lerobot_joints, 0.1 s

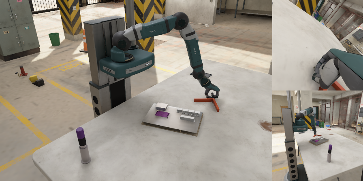R joints -52 68 96 -21 3, 401 467 -4, -3 2 -100, 65 76 0, 0, tips 18 38 106, 19 51 108, 6 44 69. Torso joints 716. Base. Camera 1082 -789 815, -67 57 -48, 67 74 -4
{"j1.pos": -52.2, "j2.pos": 67.6, "j3.pos": 96.1, "j4.pos": -20.7, "j5.pos": 3.1, "grip.pos": 0, "thumb_x.pos": 17.5, "thumb_y.pos": 38.1, "thumb_z.pos": 106.4, "index_x.pos": 19.1, "index_y.pos": 51.2, "index_z.pos": 108.2, "middle_x.pos": 6.4, "middle_y.pos": 43.6, "middle_z.pos": 68.7, "t1.pos": 716.0, "forward.pos": 0.0, "left.pos": 0.0, "turn_left.pos": 0.0}

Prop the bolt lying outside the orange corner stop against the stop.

{"j1.pos": -52.4, "j2.pos": 67.8, "j3.pos": 96.8, "j4.pos": -22.2, "j5.pos": 11.0, "grip.pos": 0, "thumb_x.pos": 17.7, "thumb_y.pos": 41.0, "thumb_z.pos": 105.1, "index_x.pos": 19.2, "index_y.pos": 48.8, "index_z.pos": 106.9, "middle_x.pos": 6.3, "middle_y.pos": 43.5, "middle_z.pos": 68.9, "t1.pos": 716.0, "forward.pos": 0.1, "left.pos": 0.0, "turn_left.pos": 0.0}
